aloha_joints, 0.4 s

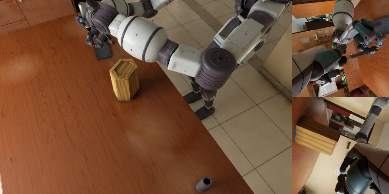R joints 62 31 -15 91 113 -68 -140, 817 -137 244, 73 66 -16, -65 75 11, 0, tips 24 44 133, 27 73 135, 9 54 91. L joints 118 26 -84 87 -74 29 84, 875 -168 373, 79 -45 -42, 52 85 6, 0, tips 84 -118 98, 31 -44 90, 7 -40 74. Torso joints 414. Base. Camera 962 710 1008, -26 -49 -83, -89 46 1
[2.060, 0.458, -1.463, 1.522, -1.297, 0.505, 1.474, 0.00, 0.084, -0.118, 0.098, 0.031, -0.044, 0.090, 0.007, -0.040, 0.074, 1.079, 0.547, -0.258, 1.593, 1.974, -1.190, -2.448, 0.00, 0.024, 0.044, 0.133, 0.027, 0.073, 0.135, 0.009, 0.054, 0.091, 0.414, 0.000, 0.000, 0.000]

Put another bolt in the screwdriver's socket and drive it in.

[2.069, 0.458, -1.462, 1.523, -1.294, 0.514, 1.483, 0.00, 0.083, -0.118, 0.098, 0.031, -0.044, 0.084, 0.007, -0.045, 0.070, 1.068, 0.557, -0.249, 1.608, 1.980, -1.192, -2.444, 0.00, 0.024, 0.044, 0.133, 0.027, 0.074, 0.135, 0.009, 0.054, 0.093, 0.414, 0.000, 0.000, 0.000]
